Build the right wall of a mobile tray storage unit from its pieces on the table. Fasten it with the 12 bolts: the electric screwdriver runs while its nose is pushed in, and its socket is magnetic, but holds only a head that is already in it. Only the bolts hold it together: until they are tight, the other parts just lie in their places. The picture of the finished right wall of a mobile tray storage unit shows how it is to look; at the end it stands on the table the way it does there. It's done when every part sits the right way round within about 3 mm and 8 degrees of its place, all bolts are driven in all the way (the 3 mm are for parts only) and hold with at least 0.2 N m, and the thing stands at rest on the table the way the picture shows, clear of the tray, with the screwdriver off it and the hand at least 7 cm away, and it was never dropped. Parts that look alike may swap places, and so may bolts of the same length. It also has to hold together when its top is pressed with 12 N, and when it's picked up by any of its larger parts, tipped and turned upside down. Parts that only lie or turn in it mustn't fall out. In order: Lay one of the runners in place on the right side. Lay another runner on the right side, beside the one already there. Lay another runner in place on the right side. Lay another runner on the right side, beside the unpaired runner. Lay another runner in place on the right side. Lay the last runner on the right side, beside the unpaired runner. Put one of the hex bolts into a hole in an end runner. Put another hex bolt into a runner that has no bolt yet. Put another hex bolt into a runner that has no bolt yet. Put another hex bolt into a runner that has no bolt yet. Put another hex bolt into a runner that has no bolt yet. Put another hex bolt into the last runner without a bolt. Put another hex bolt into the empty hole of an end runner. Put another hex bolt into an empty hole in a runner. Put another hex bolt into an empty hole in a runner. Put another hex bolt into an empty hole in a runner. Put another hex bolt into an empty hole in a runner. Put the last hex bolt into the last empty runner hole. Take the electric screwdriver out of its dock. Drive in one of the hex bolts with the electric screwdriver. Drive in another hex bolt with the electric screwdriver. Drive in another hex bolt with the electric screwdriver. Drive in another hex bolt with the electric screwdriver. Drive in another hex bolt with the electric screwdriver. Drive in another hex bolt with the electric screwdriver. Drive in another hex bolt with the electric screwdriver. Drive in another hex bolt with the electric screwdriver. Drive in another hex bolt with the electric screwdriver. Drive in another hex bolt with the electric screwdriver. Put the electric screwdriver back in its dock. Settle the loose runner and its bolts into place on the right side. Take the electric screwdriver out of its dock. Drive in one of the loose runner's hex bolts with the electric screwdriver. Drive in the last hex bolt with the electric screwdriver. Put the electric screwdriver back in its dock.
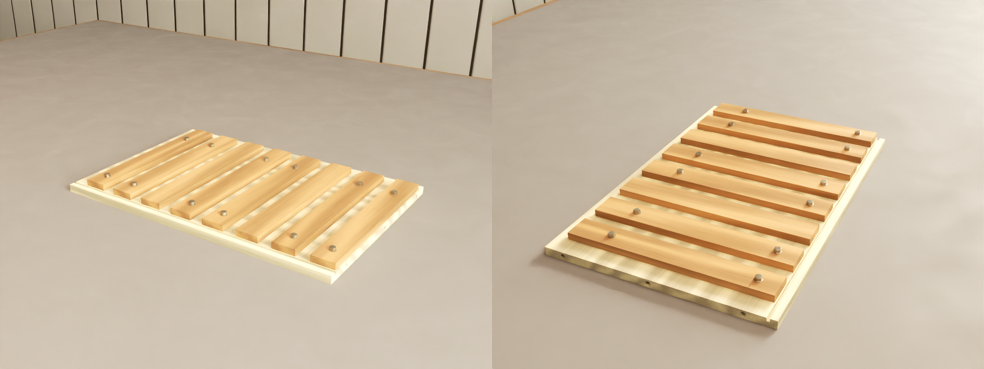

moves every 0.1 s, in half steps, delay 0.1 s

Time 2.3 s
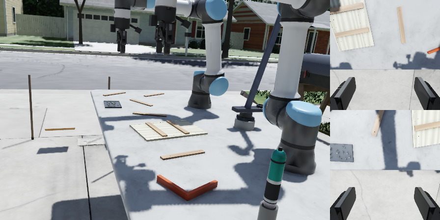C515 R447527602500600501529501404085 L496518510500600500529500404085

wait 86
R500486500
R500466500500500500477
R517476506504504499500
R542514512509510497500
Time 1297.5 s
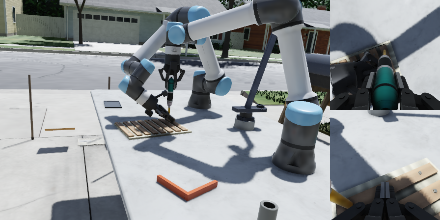C515 R515602583583556502503500400000 L511564596502600500599498512030

hold
hold
hold
hold
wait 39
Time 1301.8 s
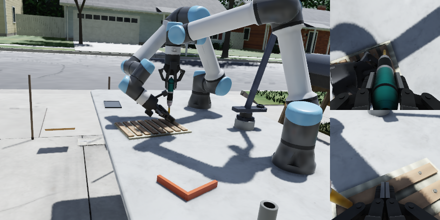C515 R515602583583556502503500400000 L511564596502600500599498512030

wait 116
L500510500
L501504498
L503498499
L502492501
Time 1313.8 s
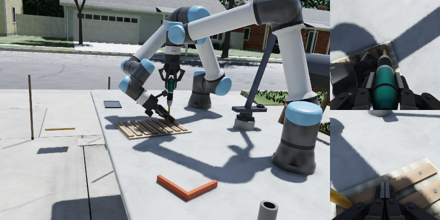C515 R515602583583556502503500400000 L511564596502600500599498512030

L500486500
L500478500
R502512501501500503514 L505468497
L511462497
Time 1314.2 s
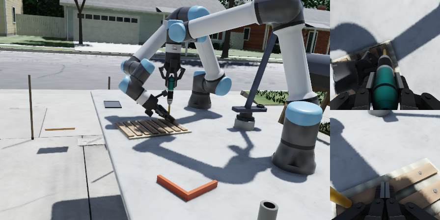C515 R515602583583556502503500400000 L511561596502600500599498512030

R503512499 L525456481
R503512499499500502487 L542454455
L547454433
L545458418498502499500
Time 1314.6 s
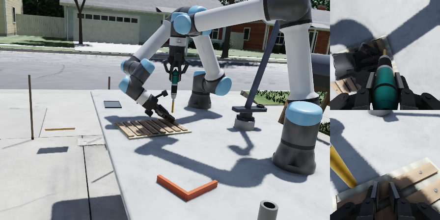C515 R515602583582557502502501400013 L517552592501600500599499512030

L540466408
L534472402
L529476402
L529474398
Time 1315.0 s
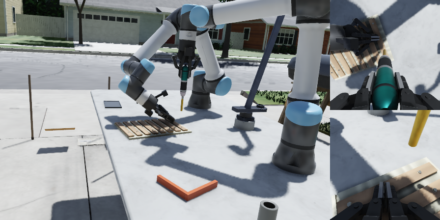C515 R515602583582557502502500400003 L525545572501600500599499511030

R504502501 L529476398
R504486501 L526478399
R494464500 L525480397
R475442498 L523482396
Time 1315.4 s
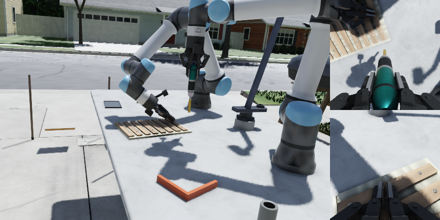C515 R515601583582557502503500400006 L532540551501600500599499511030

R456434499500500500540 L523484396
R437438499500498500540 L521484395
R427446498500498500540 L521482395
R425454497501500498540 L523482396
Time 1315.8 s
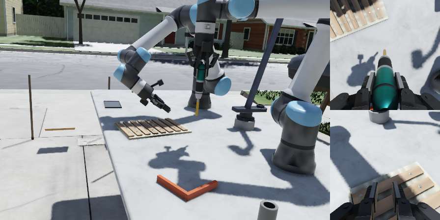C515 R506588583581558502503500400039 L537537528501600501599499511030

R429460498501500498537 L524482394
R437470499 L523486396
R446476499 L522484394
R456484500 L523484396
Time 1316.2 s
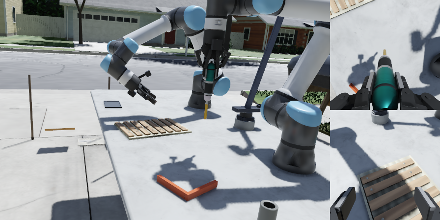C515 R491579583581558502503500400085 L542534506501600501599499511030

R466490500 L523484396
R475494498 L524484394
R487496500 L522486394
L520486393
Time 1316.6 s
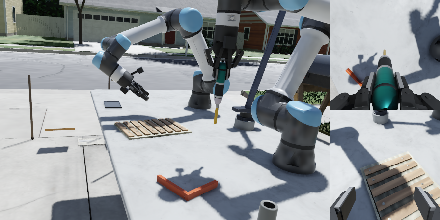C515 R484576582582557503503500400085 L547531483501600501599499511030

L518490392
L515492389
L512494390
L512494390
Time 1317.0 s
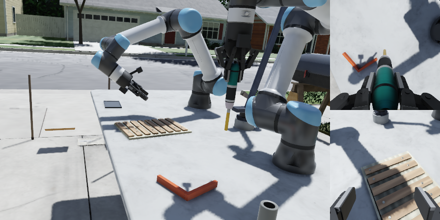C515 R483576583582557503503500400085 L551529461501600501599499511030

R498500499 L512496390
L510496390
R500500500 L512496390
L512494392
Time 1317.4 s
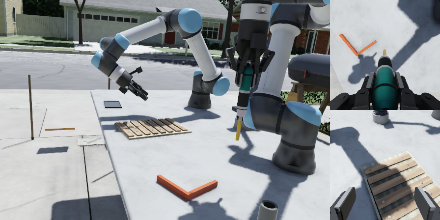C515 R483576583582557503503500400085 L554528437501600501599499511030

L512496392
L514496391
L514496391
L512496392
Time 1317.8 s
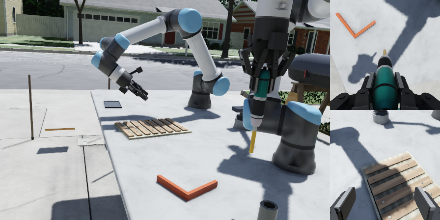C515 R483576583582557503503500400085 L557527414501600500599499511030

L510502396
L512512399
L509538425
L505574459
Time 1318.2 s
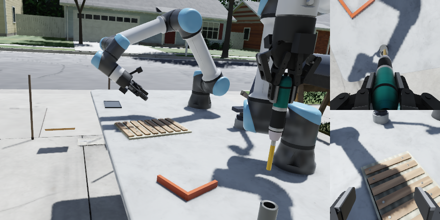C515 R483576583582557503503500400085 L559528391501600500599498511030

L502594488
L501592498
L499582502
L499568504
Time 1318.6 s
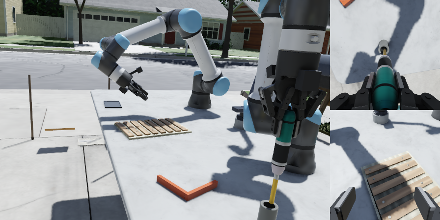C515 R483576582582557503503500400085 L560546385502600500599498511030

L499548504
L499534504
L499524502
L499514502
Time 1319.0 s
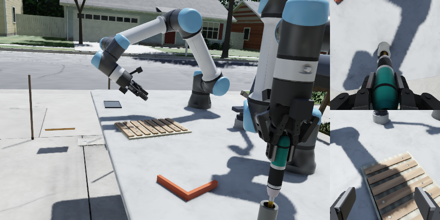C515 R483576583582557503503500400085 L560558386502600500599498511030

L499506502
hold
hold
hold
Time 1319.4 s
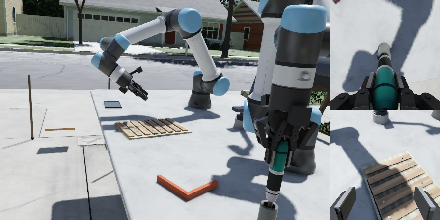C515 R483576583582557503503500400085 L560560386501600500599499511030

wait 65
L498498499
hold
L496498501
L497502501
L500504500
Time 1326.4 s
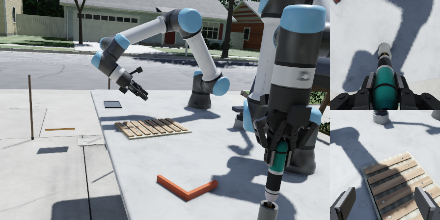C515 R483576583582557503503500400085 L559560386501600500599499511030

L500506500
L500506500
L500508500
L500506500
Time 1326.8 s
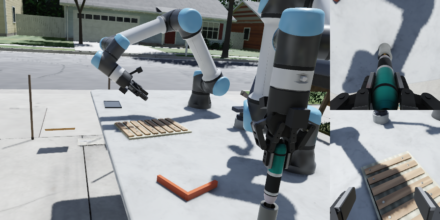C515 R483576583582557503503500400085 L559562386502600500599499511030

L500506500
L500506500
L500506500
L500506500
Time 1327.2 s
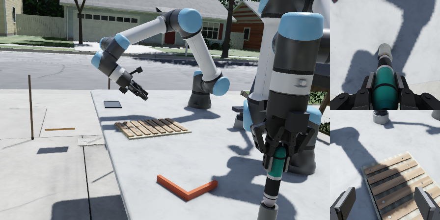C515 R483576583582557503503500400085 L559563386501600500599499511030

L500506500
L500506500
L500506500
L500506500
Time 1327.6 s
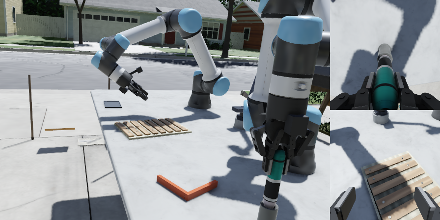C515 R483576583582557503503500400085 L559565386502600500599498511030

L497504501
hold
L500498500500500500500
hold
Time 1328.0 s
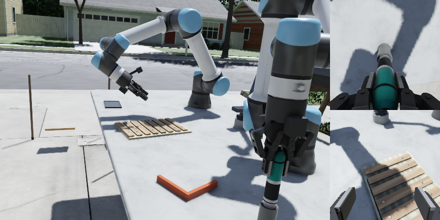C515 R483576583582557503503500400085 L559566386502600499599498511030

hold
hold
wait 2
L500500500500500500530
hold
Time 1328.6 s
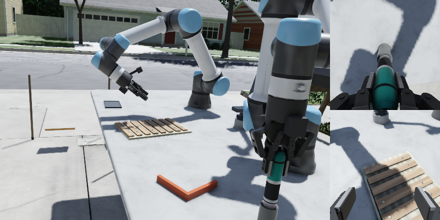C515 R483576583582557503503500400085 L559566386502600499599498511030

hold
hold
hold
hold
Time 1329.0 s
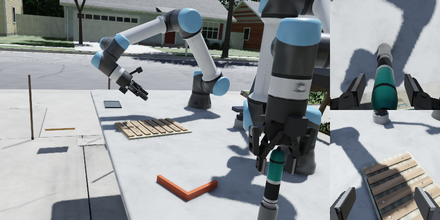C515 R483576583582557503503500400085 L559566386502600499599498511060

L500498500
L500484500
L500466500
L500444500
L500428500
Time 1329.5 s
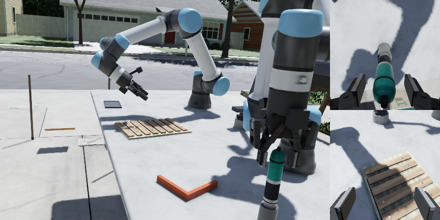C515 R483576583582557503503500400085 L559561386502600499599498511060

L500422500
L500430500
L501442498
L501454498
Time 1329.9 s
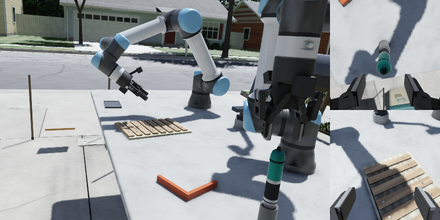C515 R483576583582557503503500400085 L559545386502600499599498511060

L500470500
L500478500
L500490500
hold
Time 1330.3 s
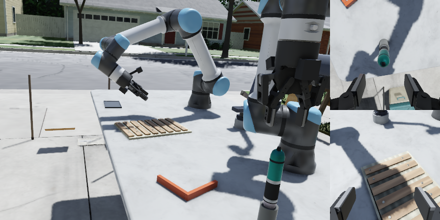C515 R483576583582557503503500400085 L559538386502600499599498511060

hold
L500500500
hold
hold
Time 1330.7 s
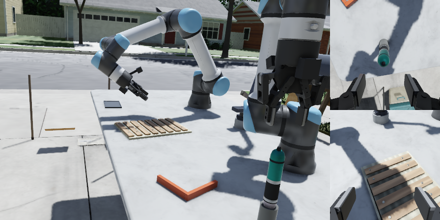C515 R483576583582557503503500400085 L559538386502600499599498511060

hold
hold
hold
hold
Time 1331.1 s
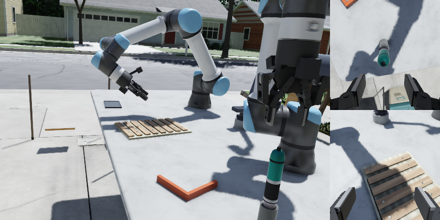C515 R483576583582557503503500400085 L559538386502600499599498511060

done
